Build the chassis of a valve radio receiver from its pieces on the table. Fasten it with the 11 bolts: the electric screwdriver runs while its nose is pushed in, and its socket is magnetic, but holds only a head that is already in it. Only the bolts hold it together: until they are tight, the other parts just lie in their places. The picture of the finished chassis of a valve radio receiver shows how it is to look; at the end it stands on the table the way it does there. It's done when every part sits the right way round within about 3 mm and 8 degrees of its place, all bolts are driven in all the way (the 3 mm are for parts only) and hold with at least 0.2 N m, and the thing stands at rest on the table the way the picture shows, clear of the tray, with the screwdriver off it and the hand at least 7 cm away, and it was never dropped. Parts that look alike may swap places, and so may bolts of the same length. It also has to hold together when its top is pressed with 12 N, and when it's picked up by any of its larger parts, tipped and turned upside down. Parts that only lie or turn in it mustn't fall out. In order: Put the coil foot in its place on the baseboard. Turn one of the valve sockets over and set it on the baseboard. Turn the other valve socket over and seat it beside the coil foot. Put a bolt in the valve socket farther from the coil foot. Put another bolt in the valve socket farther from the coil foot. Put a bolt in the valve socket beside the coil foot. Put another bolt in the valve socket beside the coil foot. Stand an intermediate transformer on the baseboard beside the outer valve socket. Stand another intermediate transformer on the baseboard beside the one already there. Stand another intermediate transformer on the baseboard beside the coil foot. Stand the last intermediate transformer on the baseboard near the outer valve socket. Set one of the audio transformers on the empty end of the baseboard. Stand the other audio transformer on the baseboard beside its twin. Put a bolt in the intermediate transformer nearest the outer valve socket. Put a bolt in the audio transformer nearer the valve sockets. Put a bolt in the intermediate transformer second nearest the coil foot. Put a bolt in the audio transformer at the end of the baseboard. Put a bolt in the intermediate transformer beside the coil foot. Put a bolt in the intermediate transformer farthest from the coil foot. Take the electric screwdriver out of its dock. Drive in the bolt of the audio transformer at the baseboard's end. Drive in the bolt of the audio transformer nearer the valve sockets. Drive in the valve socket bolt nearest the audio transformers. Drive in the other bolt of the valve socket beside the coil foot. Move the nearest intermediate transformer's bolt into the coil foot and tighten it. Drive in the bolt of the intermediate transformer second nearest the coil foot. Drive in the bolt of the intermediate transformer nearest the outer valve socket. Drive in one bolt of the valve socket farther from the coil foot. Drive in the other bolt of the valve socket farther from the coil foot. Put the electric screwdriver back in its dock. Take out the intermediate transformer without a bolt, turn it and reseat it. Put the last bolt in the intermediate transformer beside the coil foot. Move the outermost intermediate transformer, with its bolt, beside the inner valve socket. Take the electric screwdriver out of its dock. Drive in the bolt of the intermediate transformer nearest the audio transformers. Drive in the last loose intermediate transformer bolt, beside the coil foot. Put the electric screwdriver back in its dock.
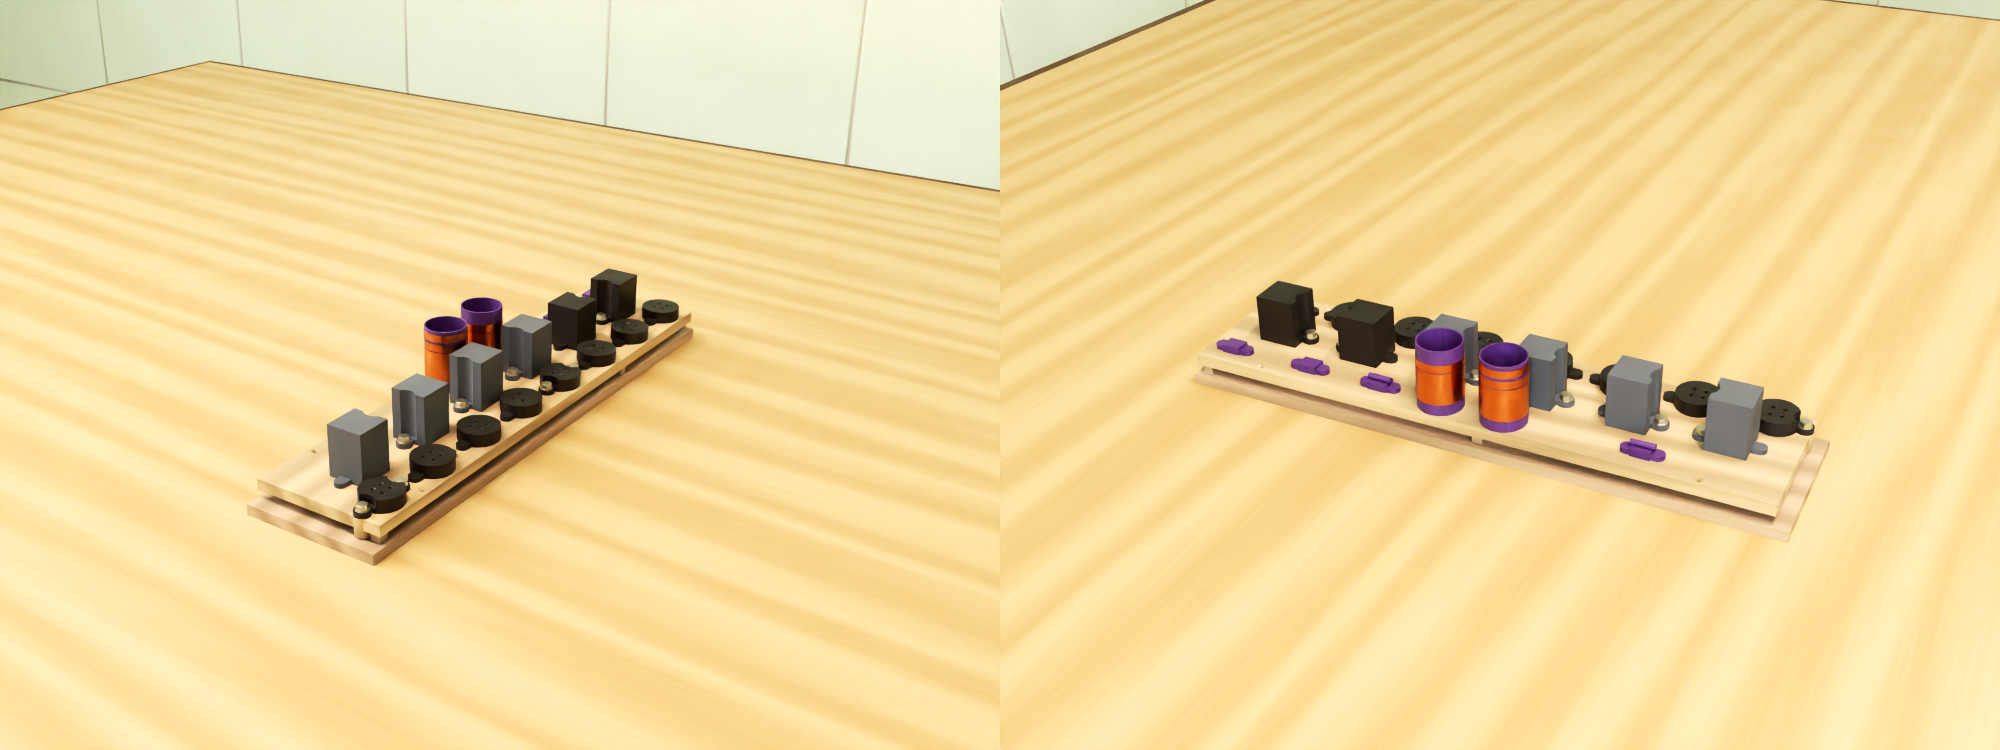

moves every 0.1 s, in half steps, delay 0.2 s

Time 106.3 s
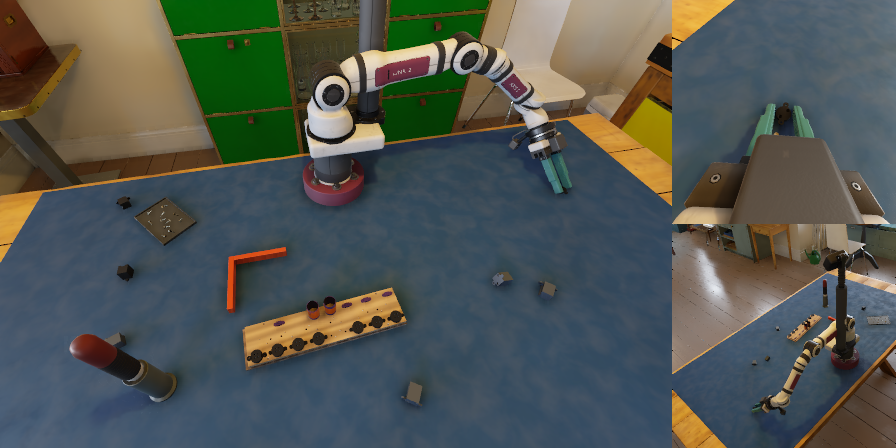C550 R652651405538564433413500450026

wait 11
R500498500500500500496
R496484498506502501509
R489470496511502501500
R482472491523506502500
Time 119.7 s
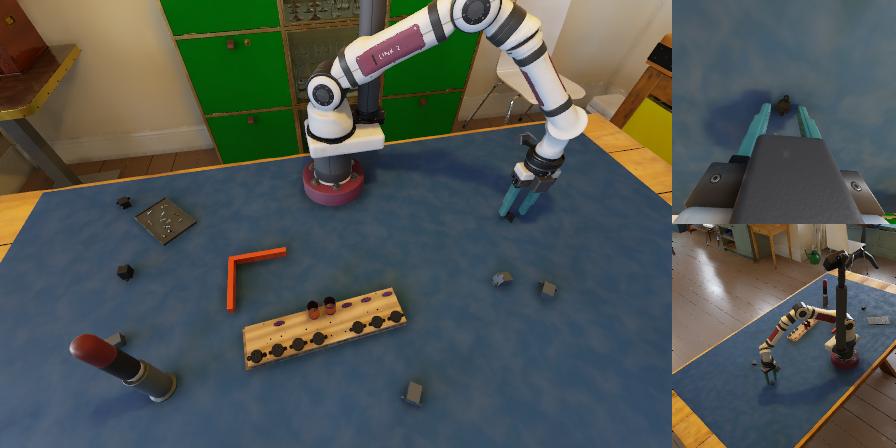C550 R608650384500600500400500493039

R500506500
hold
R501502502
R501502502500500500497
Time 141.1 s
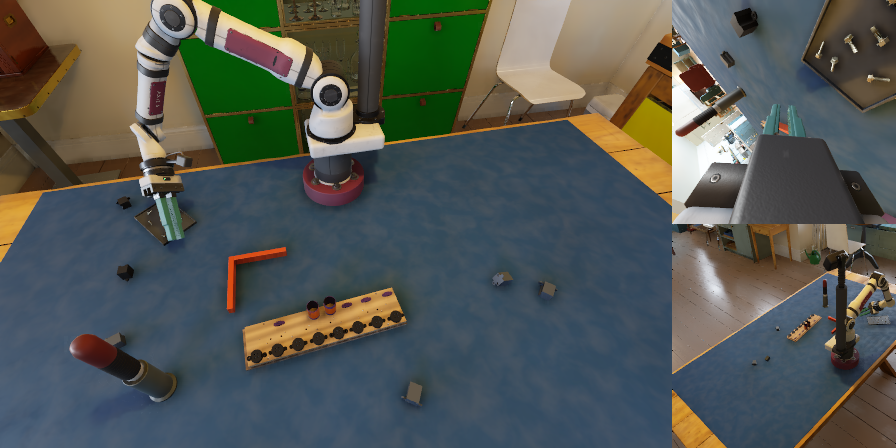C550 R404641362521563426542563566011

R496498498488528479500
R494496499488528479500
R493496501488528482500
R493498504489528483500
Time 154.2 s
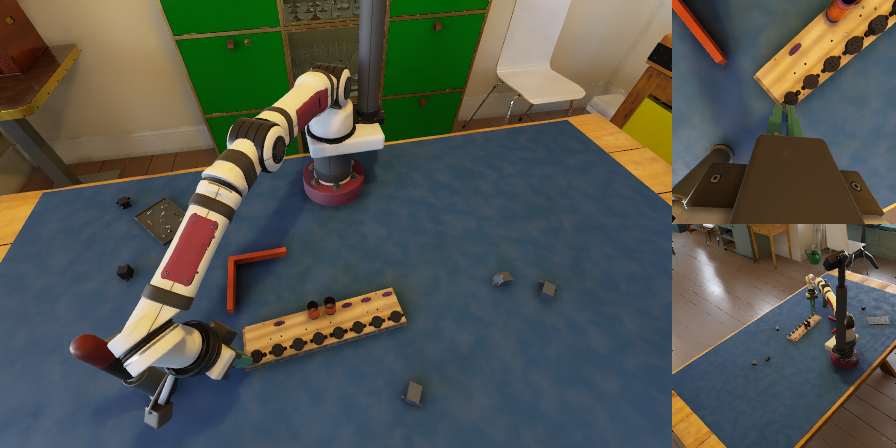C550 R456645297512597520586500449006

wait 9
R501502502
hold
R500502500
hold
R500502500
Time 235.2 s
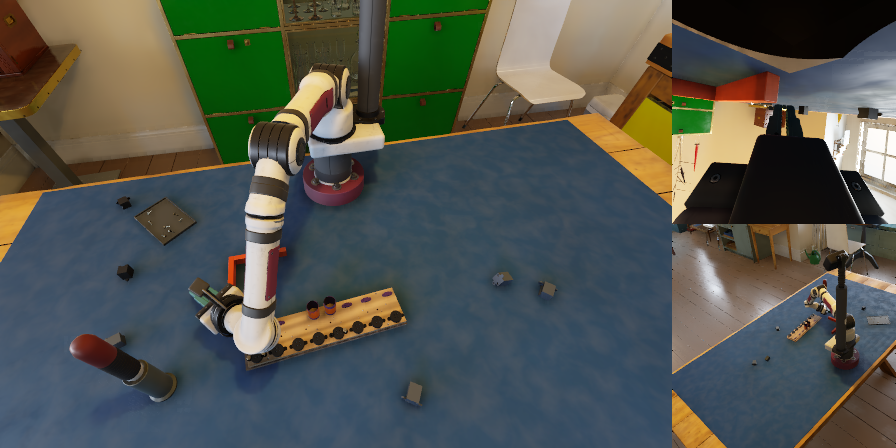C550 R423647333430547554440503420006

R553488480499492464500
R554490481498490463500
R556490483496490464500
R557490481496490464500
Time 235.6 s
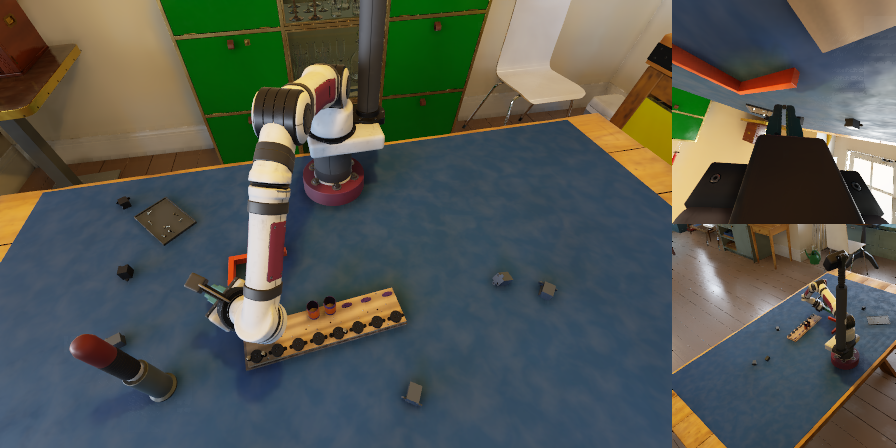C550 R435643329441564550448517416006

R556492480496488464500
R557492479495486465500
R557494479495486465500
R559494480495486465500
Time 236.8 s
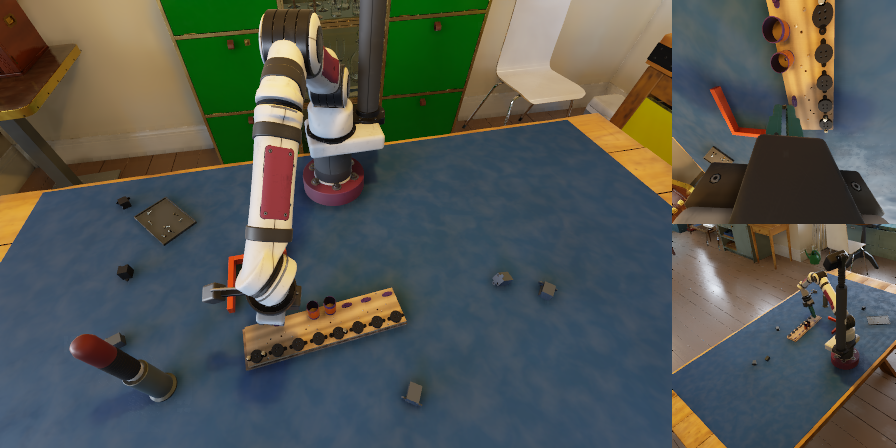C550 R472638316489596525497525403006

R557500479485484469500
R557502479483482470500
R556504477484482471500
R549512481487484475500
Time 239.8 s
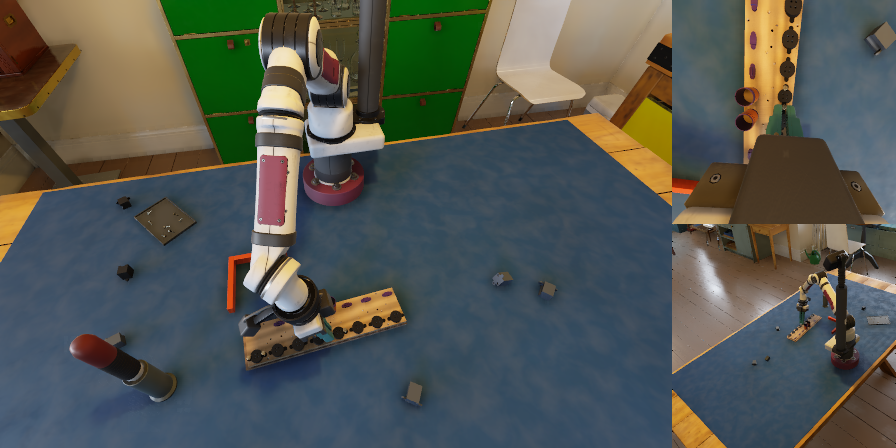C550 R494646308523597507526501403006

R500504500
R500504500
hold
hold
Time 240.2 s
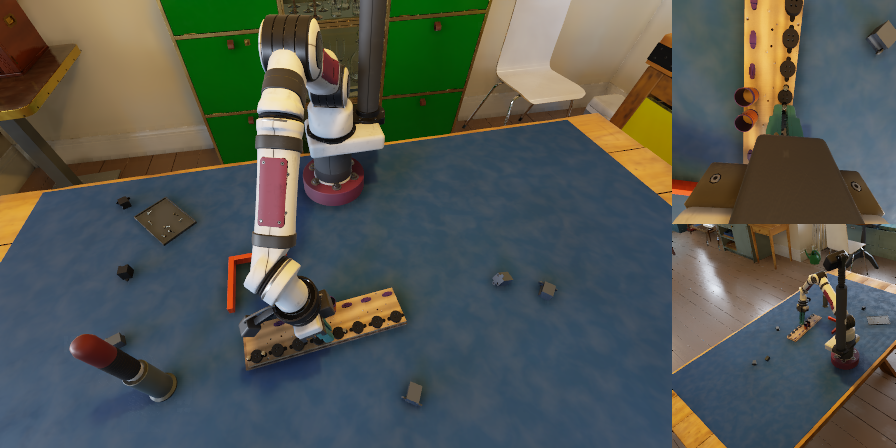C550 R494646308523597507526501403006

hold
hold
hold
hold
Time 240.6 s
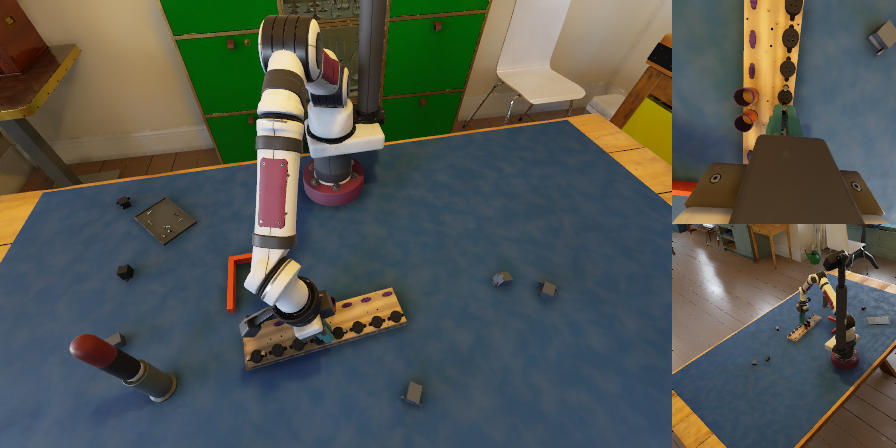C550 R494647308523597507526501403006

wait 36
R501500502500500500514
R501500502500500500504
R500500500
hold
hold
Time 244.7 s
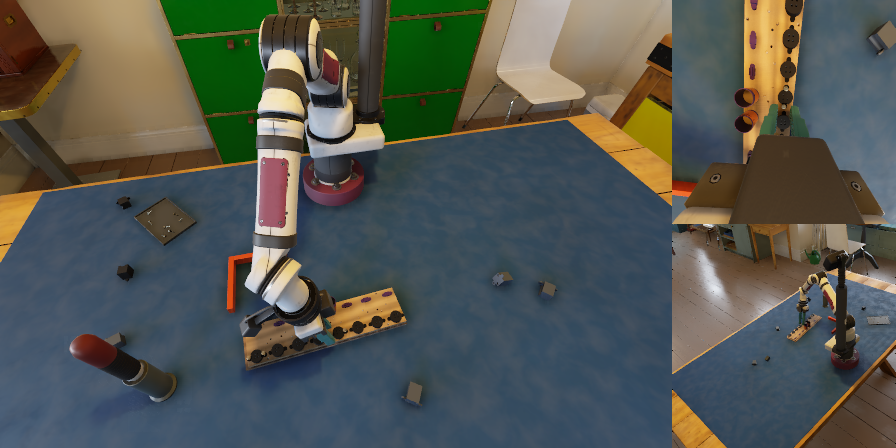C550 R494646308523597507526501403012

hold
R500490500
R500470500
R506458498495496504500
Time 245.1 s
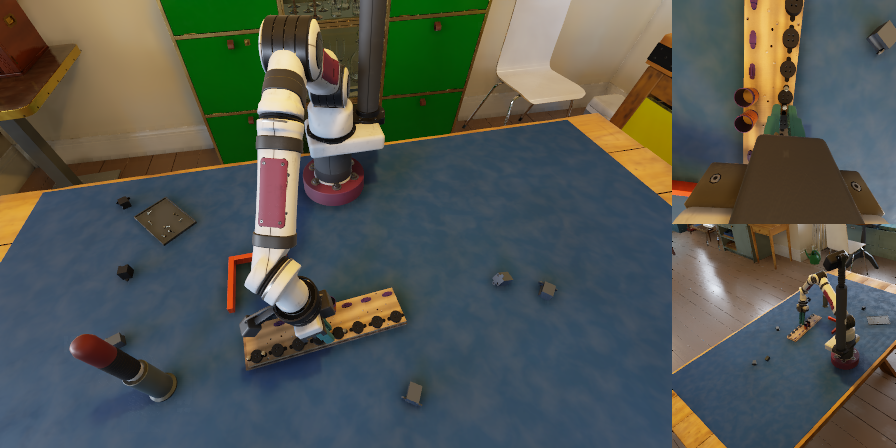C550 R494646308523597507526501403010

R516466492489490512500
R525480487484486518538
R530490486482484522500
R529496484481482524500
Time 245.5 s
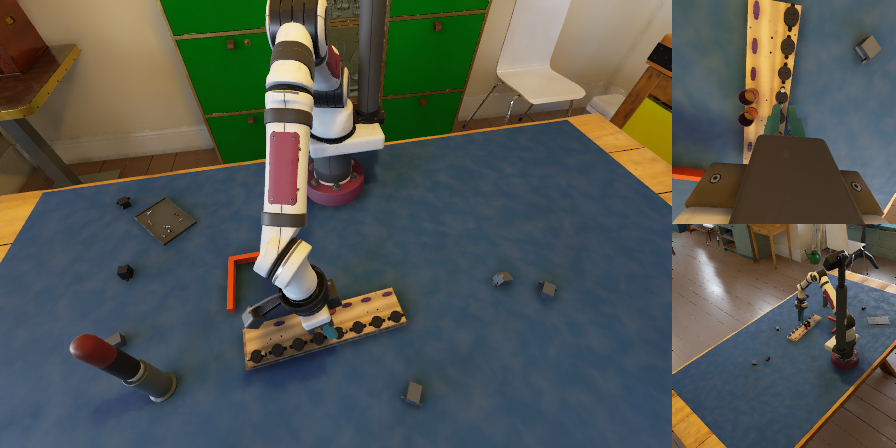C550 R496639307517599502531497405010

R529500484481482524500
R527502486479482522500
R527500483479482522500
R527502483479482522500
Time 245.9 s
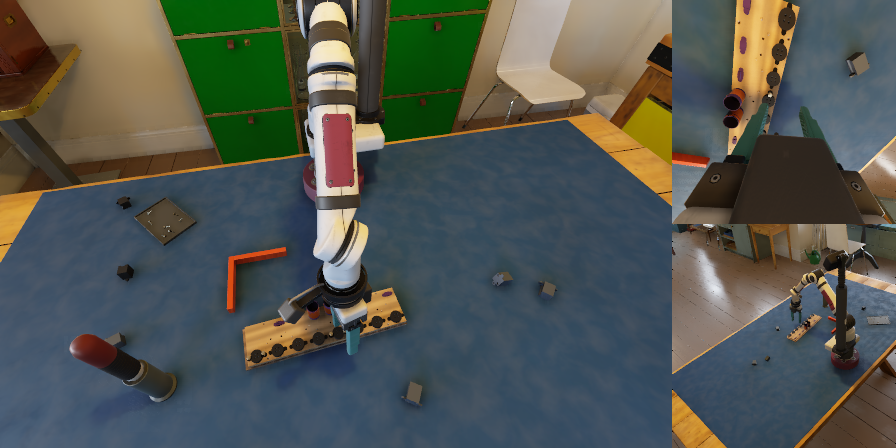C550 R502639303499599489544490411048

R530502483479482522500
R531502485478482523500
R531502485479482525500
R530502483481482524500
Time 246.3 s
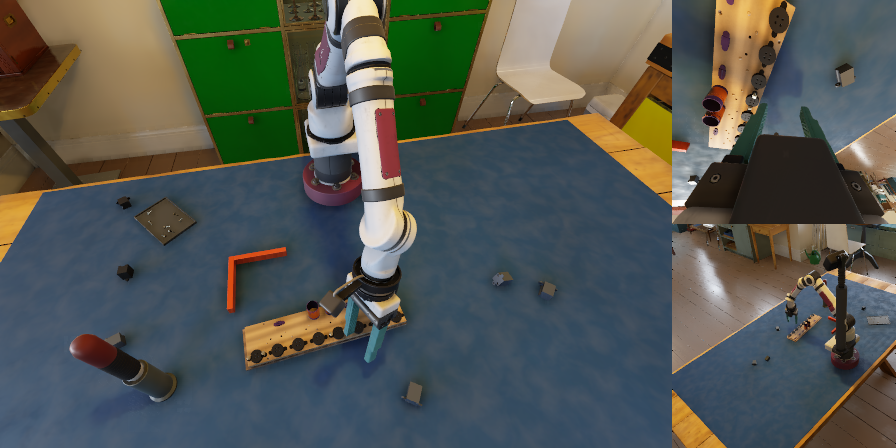C550 R508639300485595473558486420048

R532502482479482522500
R532502482479482522500
R533502480479482522500
R533502480478482523500
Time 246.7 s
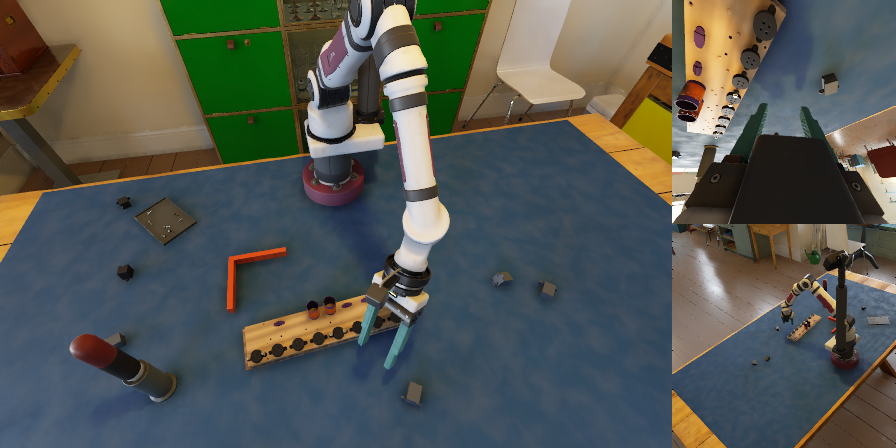C550 R515640295473585454572486432048

R533502483478482523500
R533500483479480522500
R533500483479480522500
R533502483478482523500
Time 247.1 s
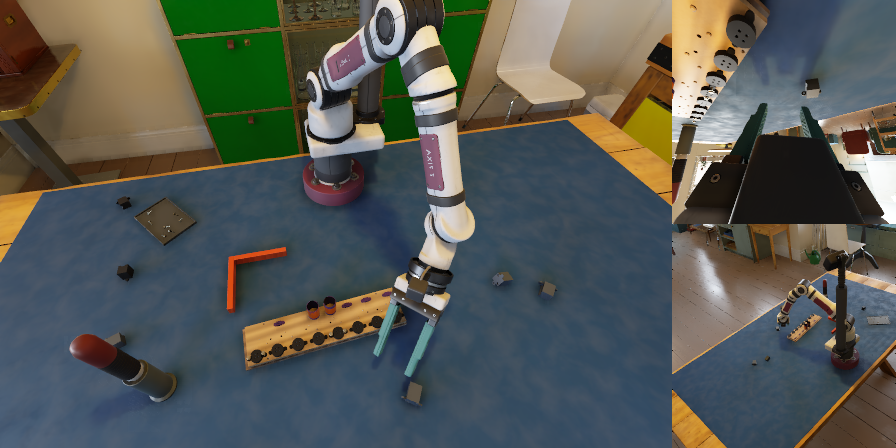C550 R522640292467573440581490442048

R533502483479482522500
R531500485481482521500
R524500488484486516500
R515502493489492509500
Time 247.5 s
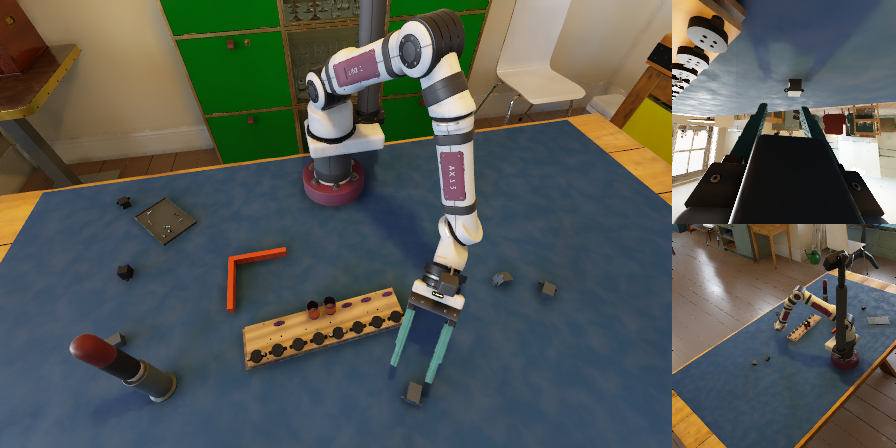C550 R530640288465555424590498457048

R507502496495496504500
hold
hold
hold
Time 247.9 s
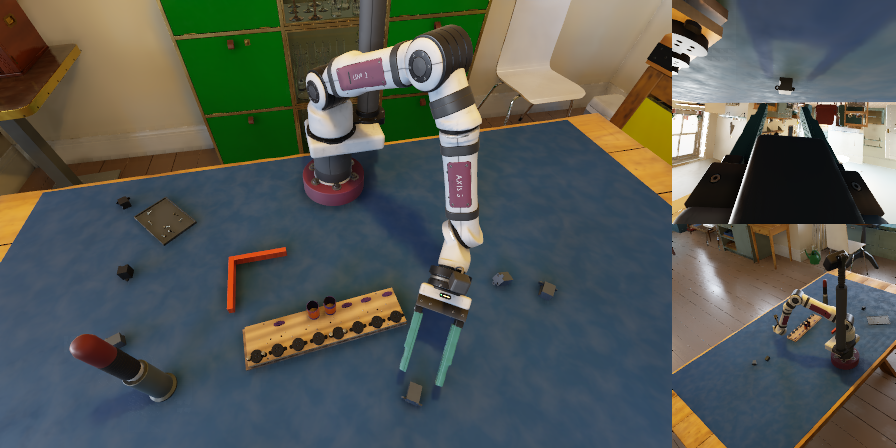C550 R532641287466550420592500460048

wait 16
R499504498500500500486
R495518491500498500500
R493532485500496500500
R494534484
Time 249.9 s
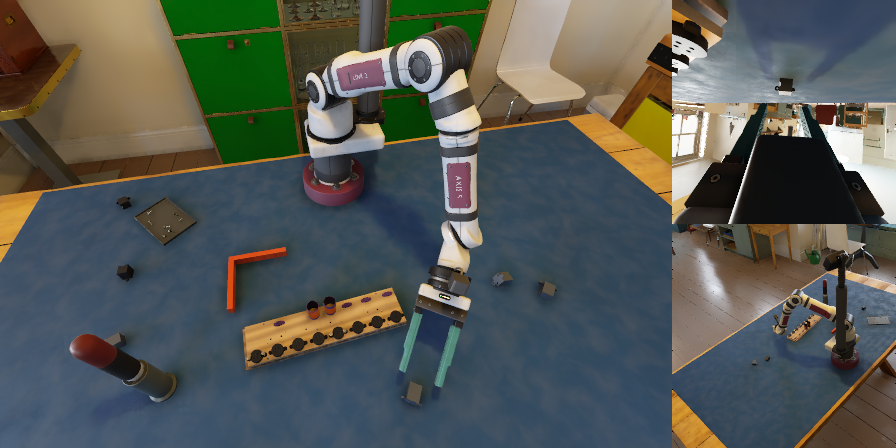C550 R531641287466550420592500461042

R494530484
R496528485
R495524488
R498514494
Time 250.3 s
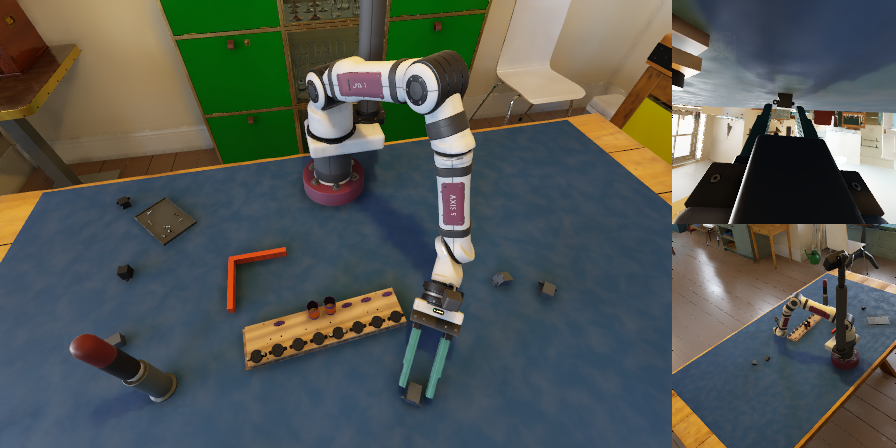C550 R530648283467550420592500462034

hold
hold
R500498500500500500466
hold
hold
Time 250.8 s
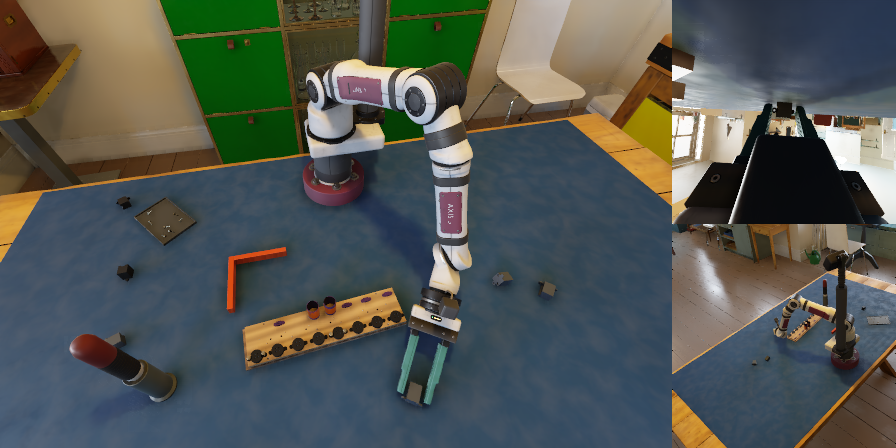C550 R530651282467550420592500462034

hold
hold
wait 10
R493482501500504500500
R483460504500508497500
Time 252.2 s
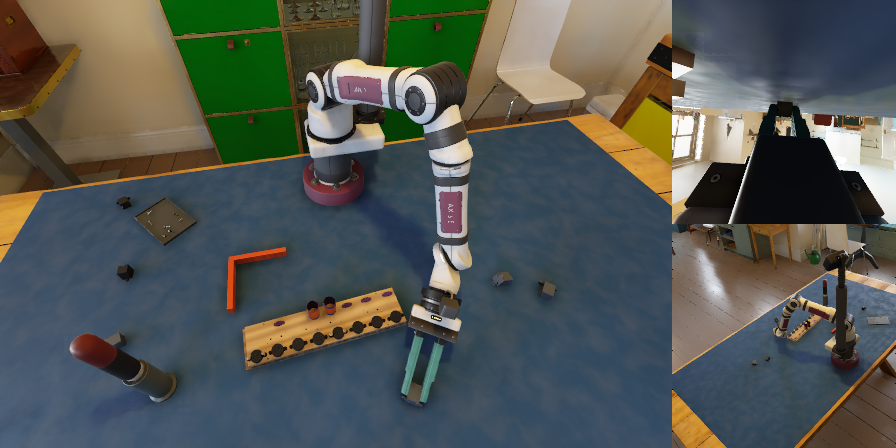C550 R530651282467550420592500462019

R464456509503518495500
R443466513509530492500
R436476517511534491500
R436482519512534490500
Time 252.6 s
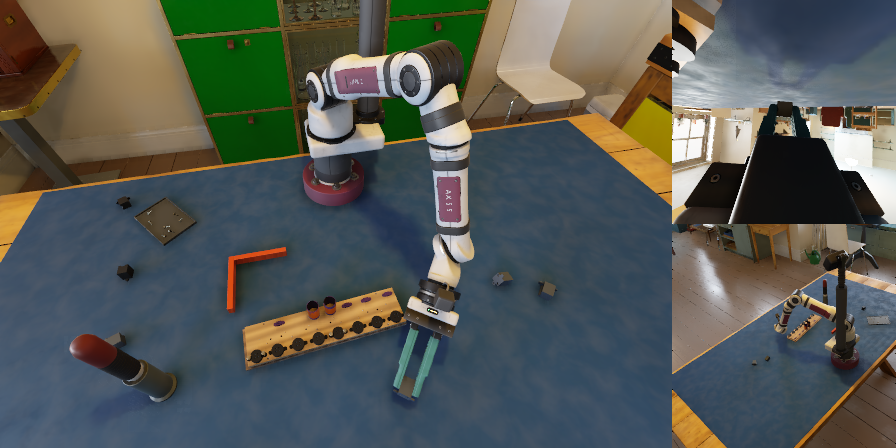C550 R522643283460554426587497451019

R440488521513534487500
R445490525511534485500
R452490527511534485500
R456492526512532483500
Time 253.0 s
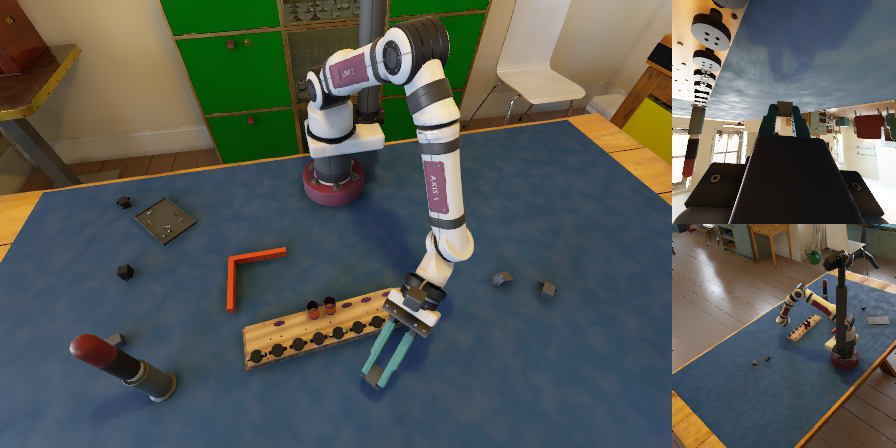C550 R511640287450562440574495433019

R462496526512530480500
R466498525512530480500
R469498525511530478500
R473496524509528477500
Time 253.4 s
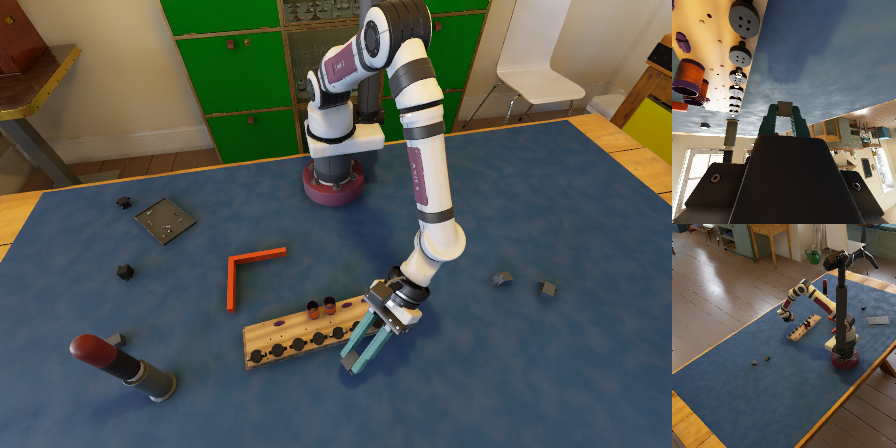C550 R501638294448575459554492416019

R478498523508526475500
R482498522507526476500
R484498521505526475500
R485498520505526475500
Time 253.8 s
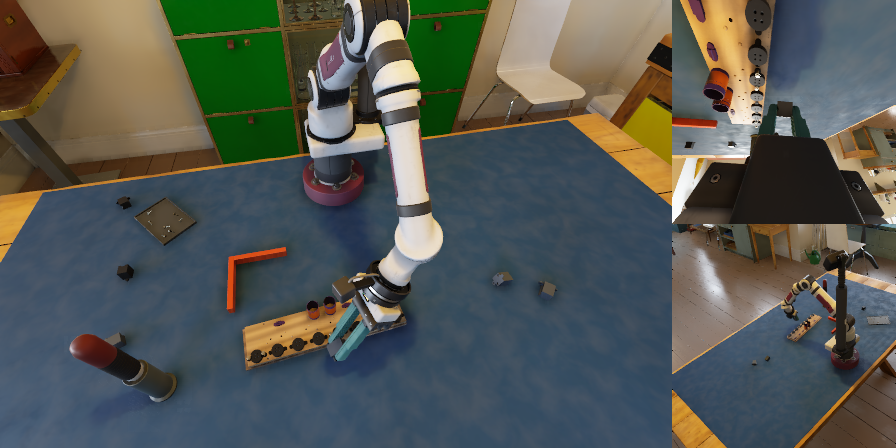C550 R496638299456586474534489407019

R488498517504526473500
R491498515503526472500
R493498514501524473500
R493498511501524473500
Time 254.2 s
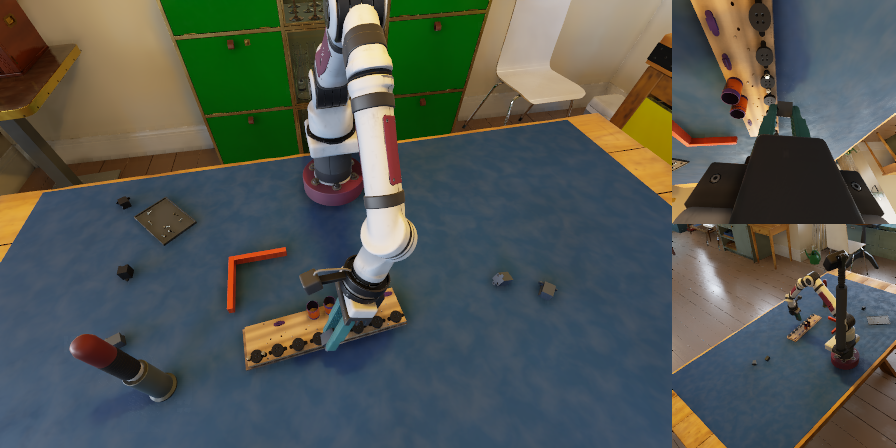C550 R494638303468593482515487402019

R493498511501524473500
R494496508498524473500
R492496506497526474500
R493496504497526474500
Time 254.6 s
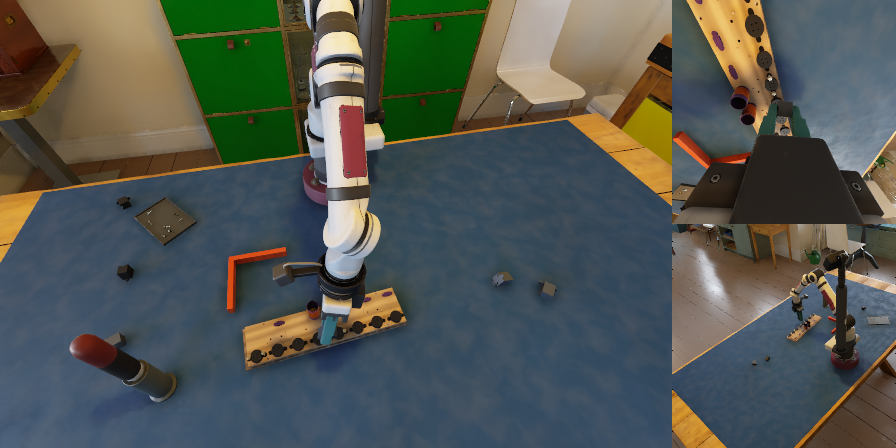C550 R493637305487598487492485401019

R491496502495526475500
R490496500495526475500
R487496500494528477500
R485496497494528477500
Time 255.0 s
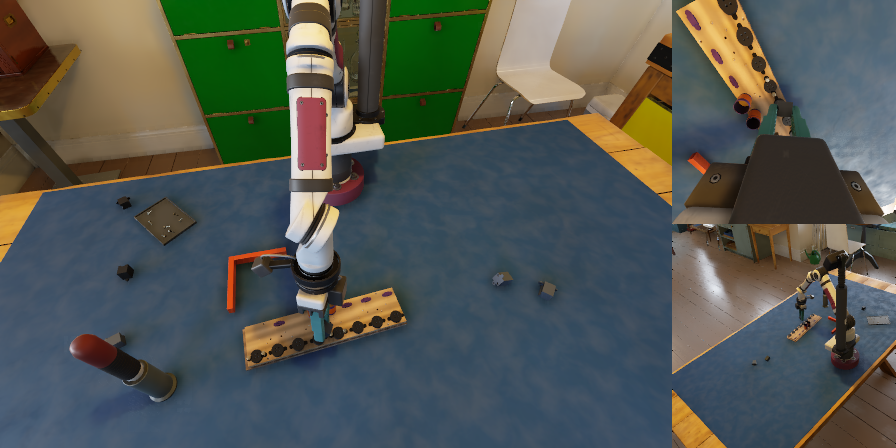C550 R491636306503599484470486406019

R482498497492528478500
R481498495493528479500
R475496495492530481500
R473498496490530482500
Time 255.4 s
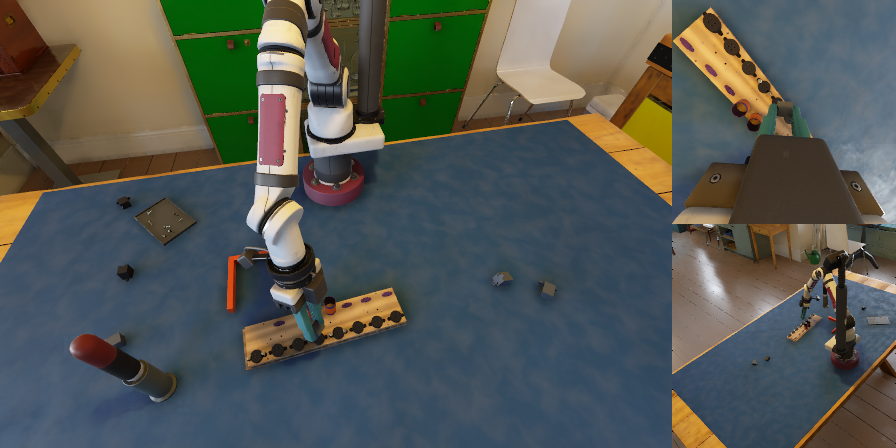C550 R488636305514596478451487414019

R471498496492532484500
R469500497493532485500
R465500495491532486500
R462502498493534488500
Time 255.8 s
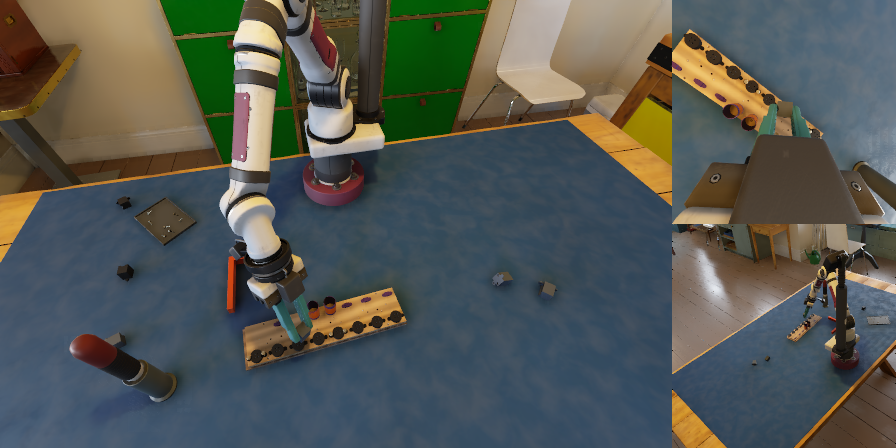C550 R482635304521592468431491428019

R457504499493534488500
R456506500494534489500
R453510503495534491500
R453514505496534493500
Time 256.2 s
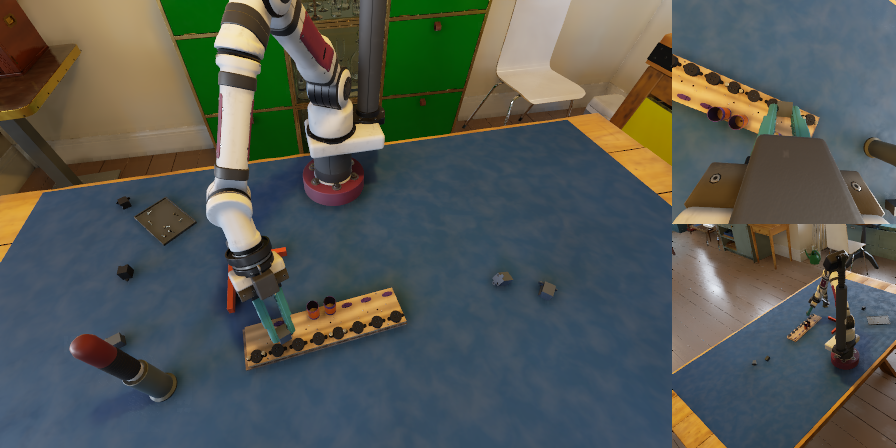C550 R474636303520588457415495448019

R458524509498530494500
R466532510502524496500
R482532507503516497500
R494528505
